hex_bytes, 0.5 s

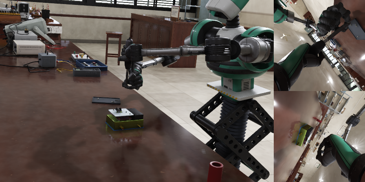R -22 410 1579, -65 24 -72, 74 -2 -67, 0, tips 18 40 106, 19 53 108, 7 45 64, -10 42 57, -21 41 52. L -70 266 1617, -78 9 62, -63 -14 -77, 0, tips 35 -64 103, 20 -39 66, 6 -38 66, -9 -34 61, -22 -33 58. Base. Camera 540, 2 26 97, 100 -8 0

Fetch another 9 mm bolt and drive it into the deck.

7F48127FD63A80C793FFB800800800800800800800800800800800800800800800800800800800800800FFF800800800800800800800800800800800800800800800800800800
